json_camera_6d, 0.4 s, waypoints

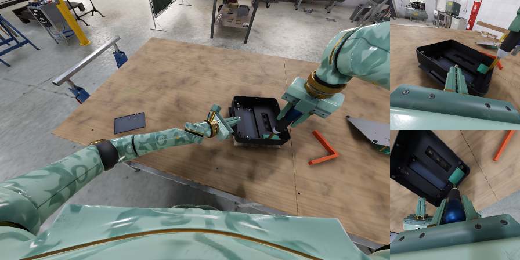R 298 -34 417, 0 53 85, 76 55 -35, 35. L 175 -41 550, 86 -25 45, 46 75 -47, 2. Base. Head 3 58. Camera 536, 0 -53 -85
{"right": {"position": [0.298, -0.034, 0.417], "rotation": [0.654, -0.642, 0.401, 0.757, 0.553, -0.349], "gripper": 0.035}, "left": {"position": [0.175, -0.041, 0.550], "rotation": [0.218, -0.612, -0.761, 0.460, 0.752, -0.472], "gripper": 0.002}, "base": [0.000, 0.000, 0.000], "head": [0.046, 1.011]}

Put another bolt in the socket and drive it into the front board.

{"right": {"position": [0.298, -0.031, 0.422], "rotation": [0.653, -0.640, 0.405, 0.757, 0.550, -0.352], "gripper": 0.025}, "left": {"position": [0.175, -0.039, 0.554], "rotation": [0.223, -0.614, -0.758, 0.461, 0.751, -0.473], "gripper": 0.000}, "base": [0.000, 0.001, 0.001], "head": [0.036, 1.006]}
